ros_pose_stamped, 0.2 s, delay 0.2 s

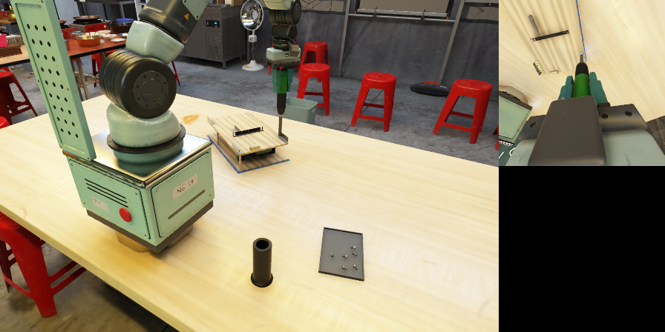R 505 -91 243, -1 0 -100, 84 -54 0, 30. Camera -430 -567 579, 72 46 -51, 54 -84 -1
pose: {position: {x: 0.5047, y: -0.0909, z: 0.2428}, orientation: {x: -0.877, y: -0.481, z: 0.003, w: 0.001}}
gripper: {position: 0.0300}

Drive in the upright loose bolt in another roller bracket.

pose: {position: {x: 0.5043, y: -0.0911, z: 0.2387}, orientation: {x: -0.877, y: -0.481, z: 0.001, w: -0.001}}
gripper: {position: 0.0003}
